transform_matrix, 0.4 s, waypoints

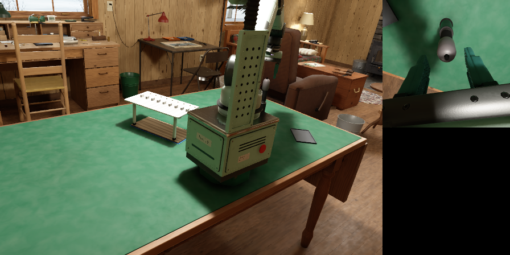R 263 -516 1017, 0 0 -100, 79 61 0, 56. Camera -661 738 1392, 69 -58 -42, -61 -79 8
matrix: -0.607 0.795 0.002 0.263 0.795 0.607 -0.003 -0.516 -0.003 0.000 -1.000 1.017; gripper: 0.056

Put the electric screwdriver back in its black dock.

matrix: -0.607 0.795 0.001 0.264 0.795 0.607 -0.003 -0.516 -0.003 -0.001 -1.000 1.037
